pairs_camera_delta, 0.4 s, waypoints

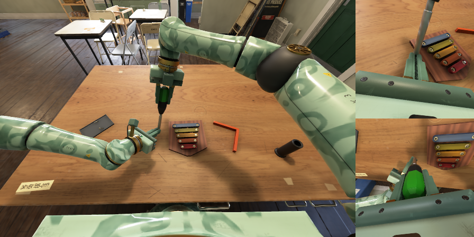R -58 -71 465, -20 80 57, 96 3 29, 34. L -95 58 545, 48 -26 84, 83 45 -34, 3. Base. Camera 543, 0 -60 -80

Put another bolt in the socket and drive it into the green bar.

R: position x=+0 y=-3 z=-3 rotation rx=-0.1 ry=+0.0 rz=+0.1 grip=-34 | L: position x=+1 y=-3 z=-2 rotation rx=+0.6 ry=+0.1 rz=-0.2 grip=-3
